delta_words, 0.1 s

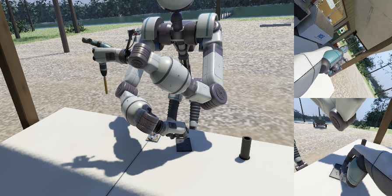R 119 622 902, 18 88 45, 98 -17 -6, 0, tips 24 50 133, 28 66 135, 9 54 86. L -253 159 994, -48 0 88, 87 -5 48, 0, tips 84 -118 98, 31 -44 79, 7 -45 77. Base. Camera 675, -3 39 92, 100 8 0

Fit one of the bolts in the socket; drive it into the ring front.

R left 8 up 5 tipaway 7 cw 6 tipright 1t500501499i500499499m500500500 L left 11 down 5 away 6 tipaway 0t499499500i501495495m501496494 B500500500
